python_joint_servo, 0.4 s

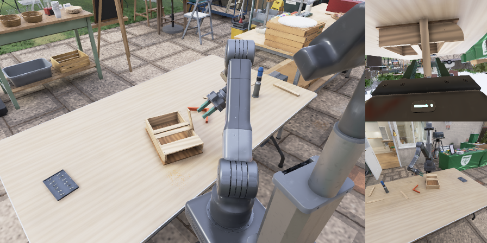R joints 32 58 62 47 94 49, 558 -166 914, 4 84 -54, -100 5 0, 48. Torso joints 454. Base. Camera -320 372 1645, 71 -35 -61, -44 -90 0
arm.servo_j([0.552, 1.014, 1.087, 0.829, 1.646, 0.857])
arm.gripper.move(0.048)
torso.move(0.454)
base.move(0.000, 0.000, 0.000)

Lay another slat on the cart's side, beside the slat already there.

arm.servo_j([0.611, 1.230, 0.966, 1.028, 1.860, 0.791])
